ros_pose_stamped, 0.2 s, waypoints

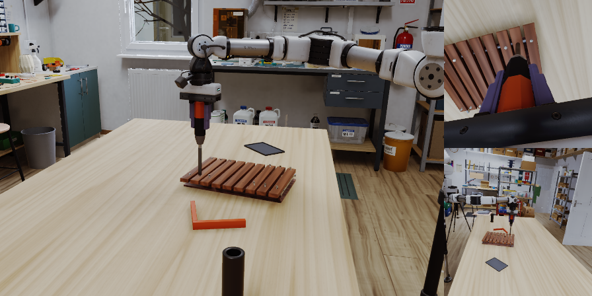R 845 -129 202, 0 0 -100, 97 -24 0, 31. Base. Camera 604 1042 494, 14 -95 -29, -99 -15 1
pose: {position: {x: 0.8452, y: -0.1286, z: 0.2021}, orientation: {x: 0.786, y: 0.618, z: 0.002, w: 0.000}}
gripper: {position: 0.0307}
base: {forward: 0.0000, left: 0.0000, turn_left: 0.000}

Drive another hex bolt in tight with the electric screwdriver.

pose: {position: {x: 0.8453, y: -0.1286, z: 0.1986}, orientation: {x: 0.787, y: 0.617, z: 0.000, w: 0.000}}
gripper: {position: 0.0000}
